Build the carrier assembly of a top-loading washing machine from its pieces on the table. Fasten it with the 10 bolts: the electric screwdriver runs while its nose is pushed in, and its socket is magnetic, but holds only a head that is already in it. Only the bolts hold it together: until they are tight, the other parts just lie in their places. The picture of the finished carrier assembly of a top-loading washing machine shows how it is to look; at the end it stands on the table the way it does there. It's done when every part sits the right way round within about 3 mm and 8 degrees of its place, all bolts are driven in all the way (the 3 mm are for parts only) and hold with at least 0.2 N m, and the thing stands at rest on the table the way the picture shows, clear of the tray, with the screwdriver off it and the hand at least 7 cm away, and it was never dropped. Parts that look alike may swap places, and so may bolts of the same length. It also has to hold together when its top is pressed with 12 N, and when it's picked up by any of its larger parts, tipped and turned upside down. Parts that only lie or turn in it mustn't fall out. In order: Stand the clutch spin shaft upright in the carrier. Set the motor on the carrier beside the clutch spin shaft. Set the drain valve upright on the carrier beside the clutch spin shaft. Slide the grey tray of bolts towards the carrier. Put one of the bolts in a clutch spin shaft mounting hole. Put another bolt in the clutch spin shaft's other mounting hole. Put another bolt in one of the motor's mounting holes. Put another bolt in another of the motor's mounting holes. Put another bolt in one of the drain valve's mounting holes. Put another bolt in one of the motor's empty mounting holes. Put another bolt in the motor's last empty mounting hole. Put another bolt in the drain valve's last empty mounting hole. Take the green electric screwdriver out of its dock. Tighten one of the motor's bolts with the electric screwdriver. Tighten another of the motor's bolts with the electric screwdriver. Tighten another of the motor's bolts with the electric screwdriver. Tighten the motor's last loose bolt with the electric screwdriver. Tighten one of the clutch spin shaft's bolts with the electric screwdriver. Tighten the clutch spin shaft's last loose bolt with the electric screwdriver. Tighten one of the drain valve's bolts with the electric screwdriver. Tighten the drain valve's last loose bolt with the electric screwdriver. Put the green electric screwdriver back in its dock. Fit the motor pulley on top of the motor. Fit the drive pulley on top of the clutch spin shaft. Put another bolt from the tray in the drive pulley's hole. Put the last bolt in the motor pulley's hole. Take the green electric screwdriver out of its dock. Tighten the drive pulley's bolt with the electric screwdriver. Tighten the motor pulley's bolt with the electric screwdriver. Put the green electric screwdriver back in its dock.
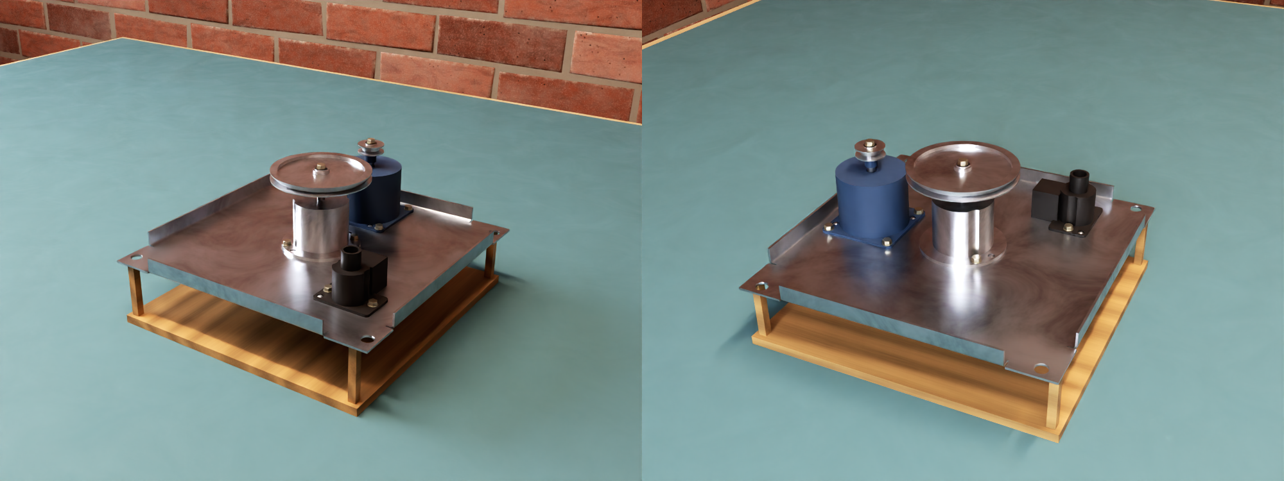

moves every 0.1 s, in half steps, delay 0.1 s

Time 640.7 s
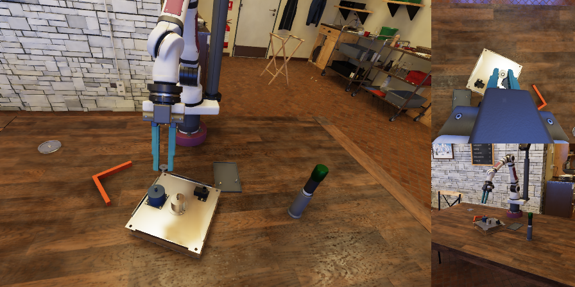C539 R477588329501592461400499496019

R463578541520510499500
R470572536518508501500
R480562525512506500500
R490554515
R497546508502500500500
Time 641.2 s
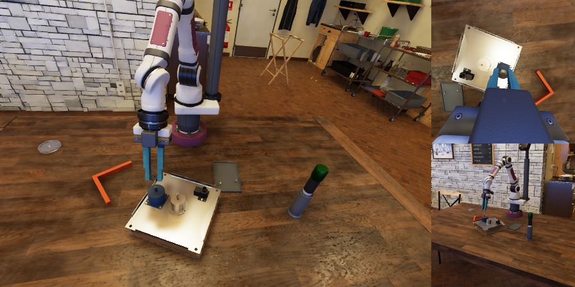C539 R470606337500596473400500502019

R498538502
R500526500
R500514500
hold
hold
